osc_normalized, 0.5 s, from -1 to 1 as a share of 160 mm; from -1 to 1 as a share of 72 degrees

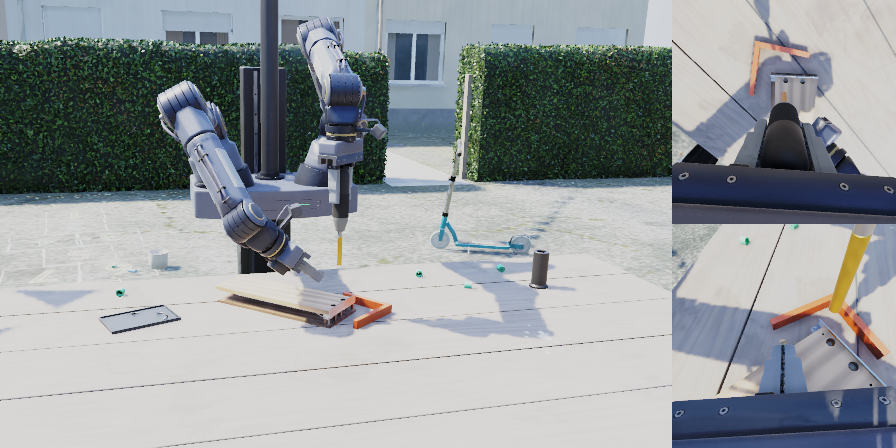R 531 15 80, -20 75 -64, 97 26 0, 2. L 570 57 269, 1 0 -100, 68 -73 0, 36. Base. Camera 1902 -309 538, -94 25 -23, 25 97 2

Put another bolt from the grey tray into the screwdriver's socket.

[0.008, -0.030, 0.108, 0.256, 0.069, 0.000, 1.00, -0.212, -0.222, 0.181, 0.000, 0.000, 0.000, 0.64, 0.000, 0.000, 0.000]
